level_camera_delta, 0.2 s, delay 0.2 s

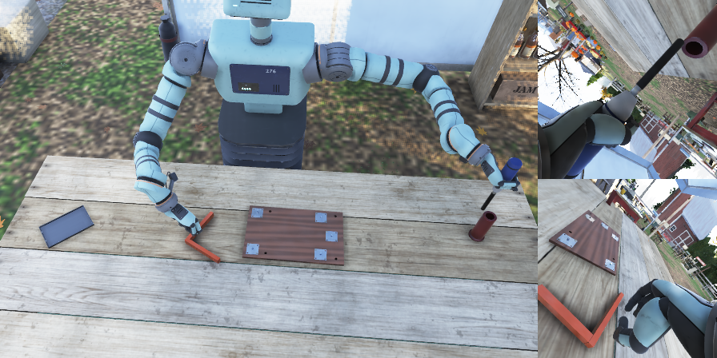R -235 1058 671, 0 100 0, 83 0 -56, 4, tips 14 27 90, 15 51 92, 5 36 62. L 683 873 708, 98 7 -20, 21 -10 97, 0, tips 30 -55 86, 17 -30 60, 5 -28 60. Base. Camera 1905, 0 77 64, 100 0 0

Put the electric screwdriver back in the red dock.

R500500500500500500501t500500500i500500500m500500500 L525512493499500500500t498495497i501493484m500491488 B500500500
